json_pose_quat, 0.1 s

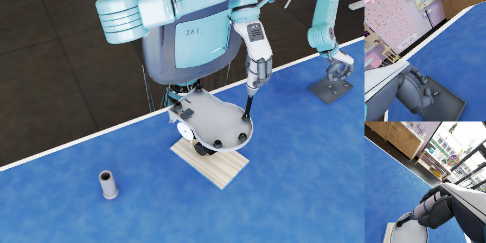R 461 -30 359, 4 2 -100, 98 -18 4, 27, tips 8 27 124, 25 68 125, 6 71 125. L 368 447 52, 18 -3 -98, -15 -99 0, 4, tips 18 -33 106, 19 -61 107, 6 -44 74. Base. Camera 963 -477 980, -56 28 -78, 44 90 0
{"right": {"position": [0.461, -0.030, 0.359], "rotation": [0.006, 0.767, 0.642, 0.023], "gripper": 0.027, "thumb": [0.008, 0.027, 0.124], "index": [0.025, 0.068, 0.125], "middle": [0.006, 0.071, 0.125]}, "left": {"position": [0.368, 0.447, 0.052], "rotation": [0.007, 0.993, -0.073, 0.089], "gripper": 0.004, "thumb": [0.018, -0.033, 0.106], "index": [0.019, -0.061, 0.107], "middle": [0.006, -0.044, 0.074]}, "base": [0.000, 0.000, 0.000]}

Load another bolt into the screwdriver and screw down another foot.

{"right": {"position": [0.460, -0.030, 0.356], "rotation": [0.006, 0.767, 0.641, 0.023], "gripper": 0.012, "thumb": [0.012, 0.044, 0.120], "index": [0.023, 0.062, 0.124], "middle": [0.006, 0.062, 0.123]}, "left": {"gripper": 0.003, "thumb": [0.018, -0.034, 0.106]}}
